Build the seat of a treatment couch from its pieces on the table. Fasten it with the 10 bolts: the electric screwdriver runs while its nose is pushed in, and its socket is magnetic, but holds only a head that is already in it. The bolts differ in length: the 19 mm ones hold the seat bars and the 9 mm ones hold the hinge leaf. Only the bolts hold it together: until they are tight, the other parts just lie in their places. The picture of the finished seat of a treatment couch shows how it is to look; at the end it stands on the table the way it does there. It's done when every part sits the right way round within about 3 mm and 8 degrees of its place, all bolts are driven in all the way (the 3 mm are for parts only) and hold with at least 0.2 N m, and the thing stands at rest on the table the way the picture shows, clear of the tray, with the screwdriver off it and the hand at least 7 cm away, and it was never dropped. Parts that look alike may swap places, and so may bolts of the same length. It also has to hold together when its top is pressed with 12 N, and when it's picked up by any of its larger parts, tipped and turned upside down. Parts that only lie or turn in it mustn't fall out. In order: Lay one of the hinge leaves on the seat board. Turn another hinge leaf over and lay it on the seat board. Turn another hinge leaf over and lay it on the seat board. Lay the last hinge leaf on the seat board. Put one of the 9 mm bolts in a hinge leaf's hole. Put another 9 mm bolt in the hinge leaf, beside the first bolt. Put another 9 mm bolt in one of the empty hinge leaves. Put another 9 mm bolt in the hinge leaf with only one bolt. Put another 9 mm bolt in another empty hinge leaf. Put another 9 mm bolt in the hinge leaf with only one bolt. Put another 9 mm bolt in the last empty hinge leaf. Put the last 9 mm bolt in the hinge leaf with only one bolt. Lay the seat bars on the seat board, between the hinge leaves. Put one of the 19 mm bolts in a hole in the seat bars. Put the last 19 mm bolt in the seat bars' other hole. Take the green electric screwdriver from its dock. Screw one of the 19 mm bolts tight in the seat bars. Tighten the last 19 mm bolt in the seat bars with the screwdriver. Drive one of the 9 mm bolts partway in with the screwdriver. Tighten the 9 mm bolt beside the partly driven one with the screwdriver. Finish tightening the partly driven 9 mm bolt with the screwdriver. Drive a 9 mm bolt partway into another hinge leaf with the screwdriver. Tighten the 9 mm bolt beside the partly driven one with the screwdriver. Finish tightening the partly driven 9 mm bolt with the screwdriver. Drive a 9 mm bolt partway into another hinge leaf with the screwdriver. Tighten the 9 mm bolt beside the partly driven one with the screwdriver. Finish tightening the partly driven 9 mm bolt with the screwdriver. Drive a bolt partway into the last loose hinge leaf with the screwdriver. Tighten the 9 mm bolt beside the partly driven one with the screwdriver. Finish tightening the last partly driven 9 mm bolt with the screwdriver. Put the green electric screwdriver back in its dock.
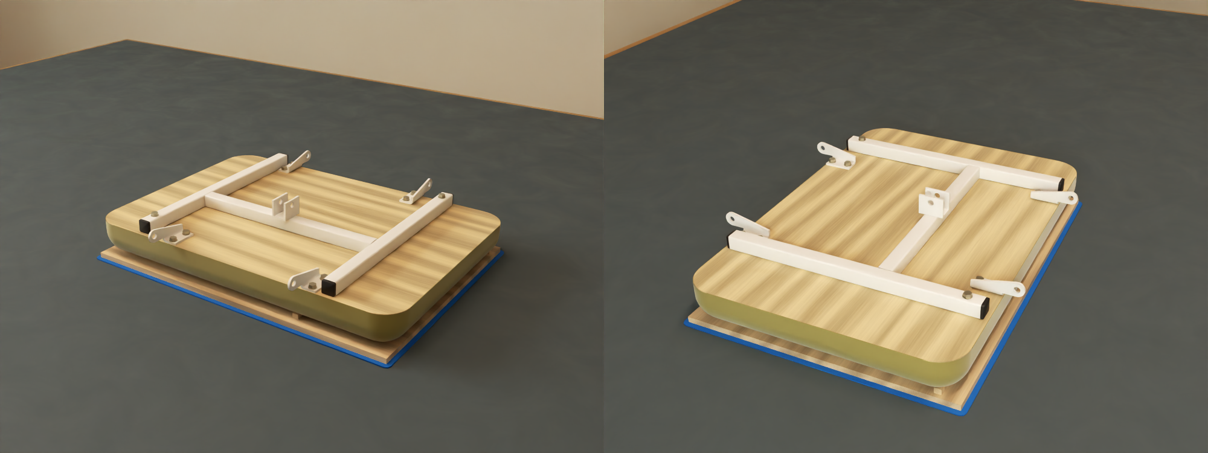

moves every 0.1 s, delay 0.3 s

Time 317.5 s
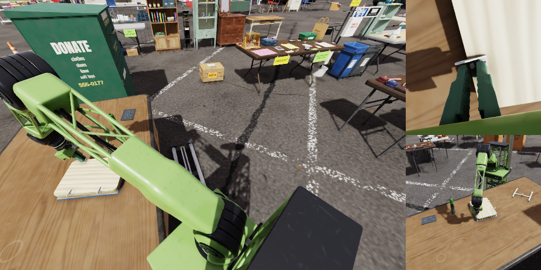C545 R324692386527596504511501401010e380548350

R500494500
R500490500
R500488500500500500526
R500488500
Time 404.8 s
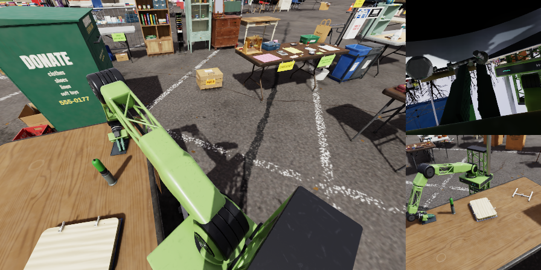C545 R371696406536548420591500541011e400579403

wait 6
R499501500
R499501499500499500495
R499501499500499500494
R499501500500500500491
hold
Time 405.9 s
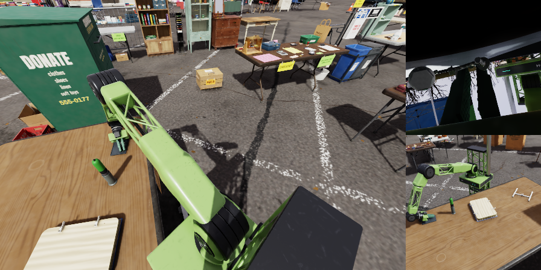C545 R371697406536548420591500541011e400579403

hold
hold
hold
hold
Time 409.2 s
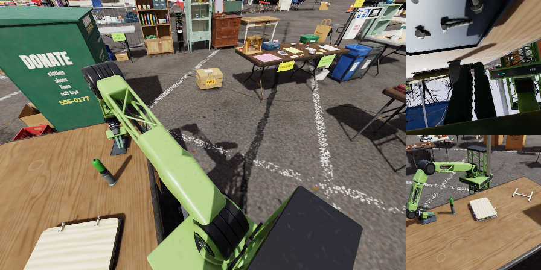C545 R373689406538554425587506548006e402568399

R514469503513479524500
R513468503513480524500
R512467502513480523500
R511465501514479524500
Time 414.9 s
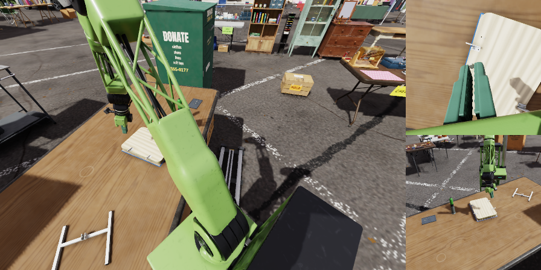C545 R389660409478597493486504599006e443500366

R501537501
R501527501500501500500
R500516500
R500508500
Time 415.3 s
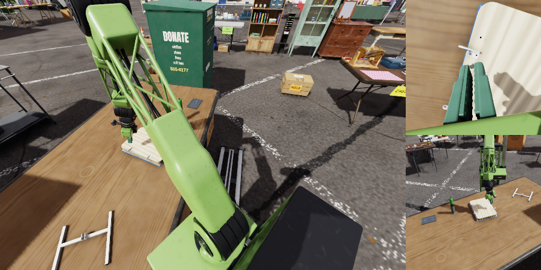C545 R389678409478597493486504599006e436510374

R500502500
hold
hold
R500500500
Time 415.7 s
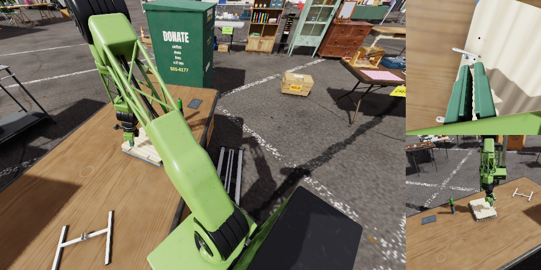C545 R389684409478597493487504599006e432515379

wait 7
R500501500
R500502500
R500504500
R500508500
R500511500
R500511500
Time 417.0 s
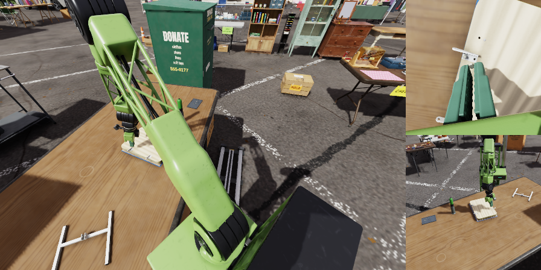C545 R389684409478597493487504599006e432516379

R500509501
R500506501
R500505500
R500504499
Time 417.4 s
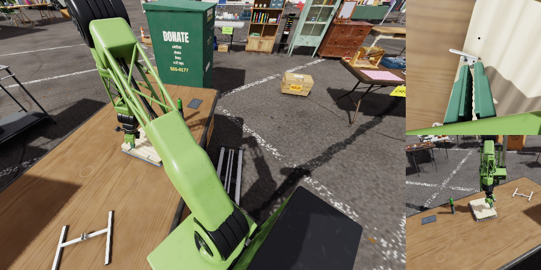C545 R389688409478597493487504599006e430519382

R500503500
hold
R500502500
hold
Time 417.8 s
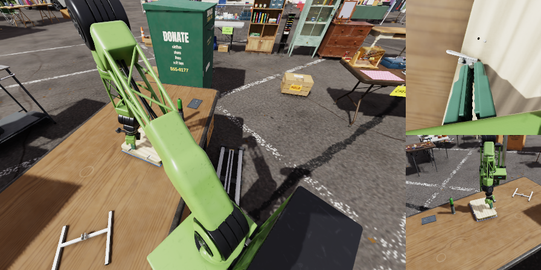C545 R389690409478597493487504599006e429520382

hold
hold
hold
hold
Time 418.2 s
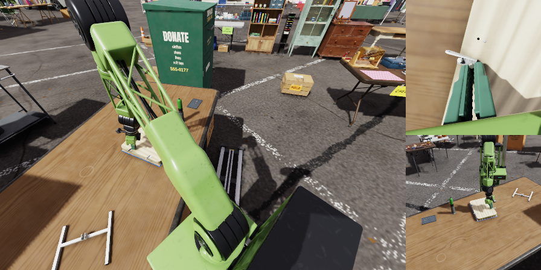C545 R389691409478597493487504599006e429521383

hold
R500501500
R500502500
R500503500
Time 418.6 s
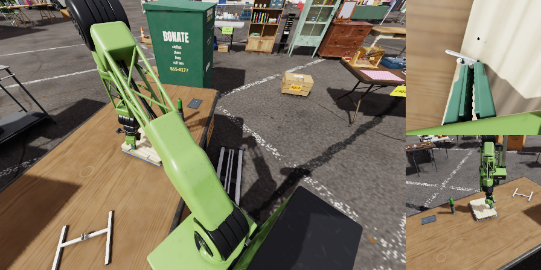C545 R389691409478597493487504599006e429521383

R500503500
hold
hold
hold
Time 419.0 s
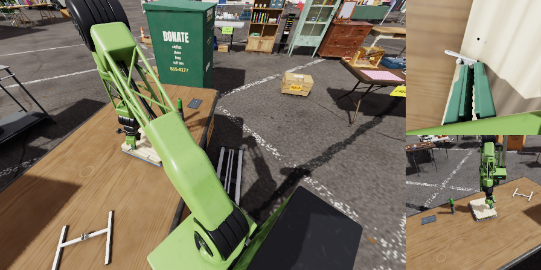C545 R389692409478597493487504599006e429521383

hold
hold
hold
hold
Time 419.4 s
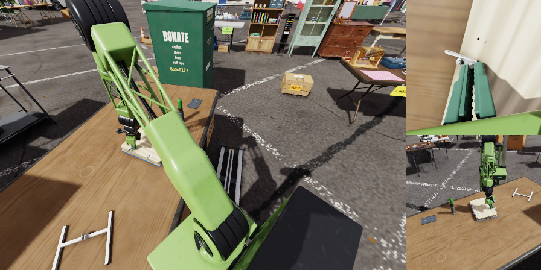C545 R389692409478597493487504599006e429521383

hold
R500500500
R500499500
hold
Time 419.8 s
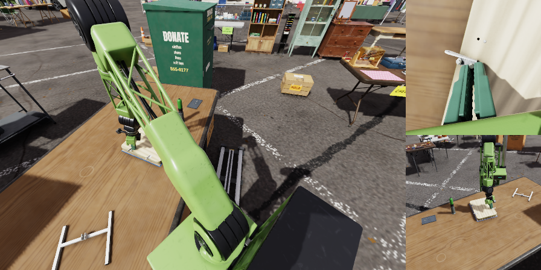C545 R389692409478597493487504599006e429521383

R501499501
R501500501
R500501500
R500502500
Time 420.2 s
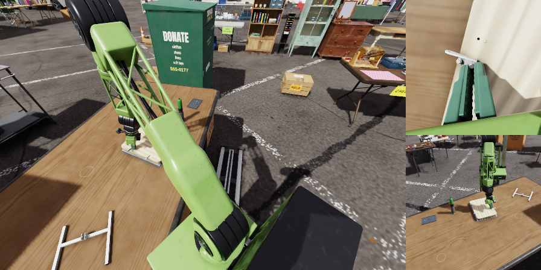C545 R389691409478597493487504599006e429521383

R500502500
R500502500
hold
hold
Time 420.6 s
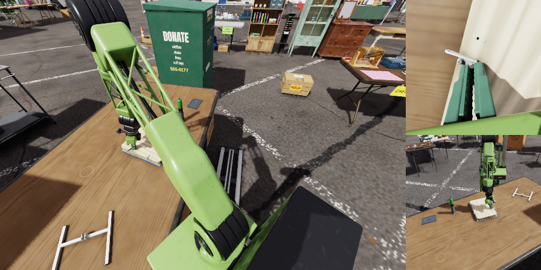C545 R389692409478597493487504599006e429521383

hold
hold
hold
hold
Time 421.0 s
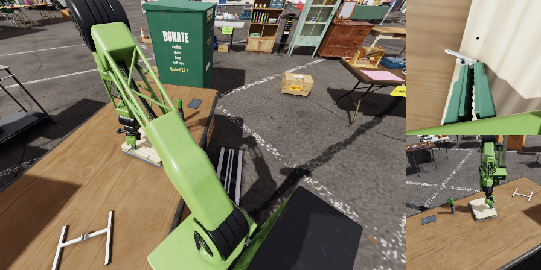C545 R389692409478597493487504599006e429521383

hold
R500501500
R500499500
hold
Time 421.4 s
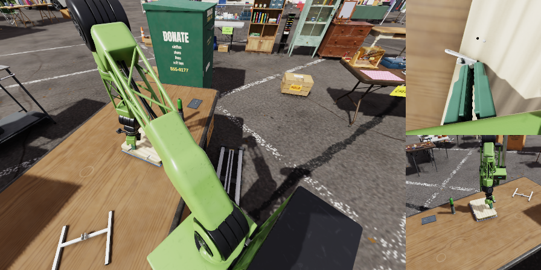C545 R389692409478597493487504599006e429521383

hold
R499500500
R499501499
R500502499
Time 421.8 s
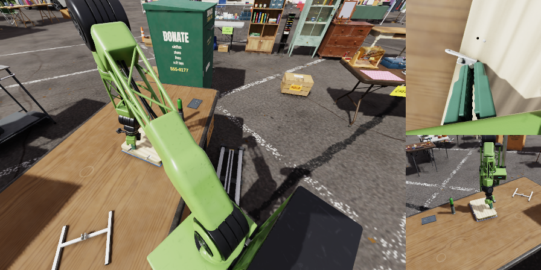C545 R389691409478597493487504599006e429521383

R500502500
R500502500
hold
hold
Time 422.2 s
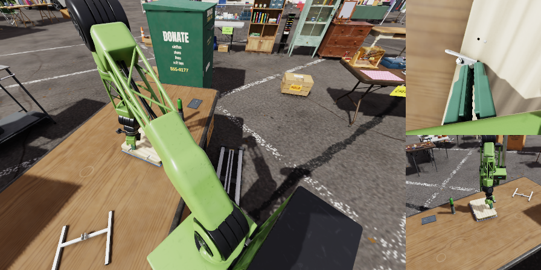C545 R389692409478597493487504599006e429521383

hold
hold
hold
hold
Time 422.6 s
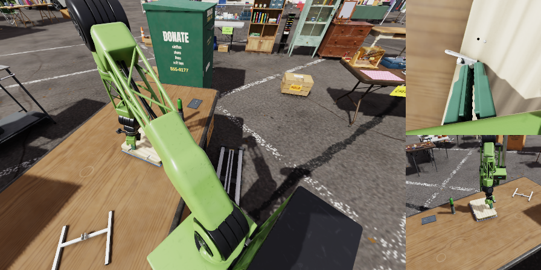C545 R389692409478597493487504599006e429521383

hold
R500500500
R500499500
R500498500
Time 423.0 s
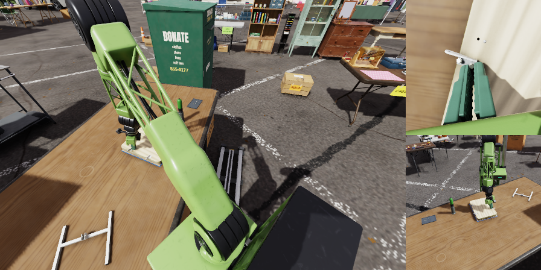C545 R389692409478597493487504599006e429521383

R500499499
hold
R500502500
R500502500
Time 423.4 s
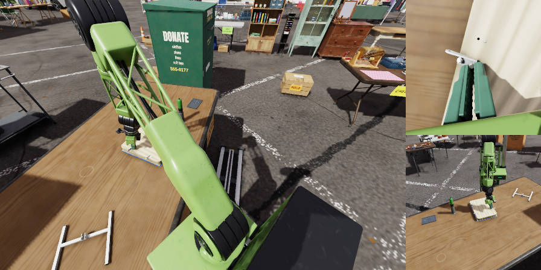C545 R389691409478597493487504599006e429521383

R500502500
R500502500
hold
hold
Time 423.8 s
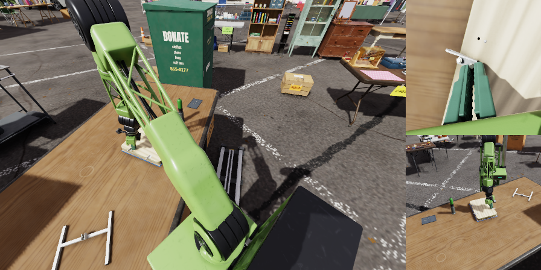C545 R389692409478597493487504599006e429521383

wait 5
R500501500
R500499500
hold
R499499501
R499500501
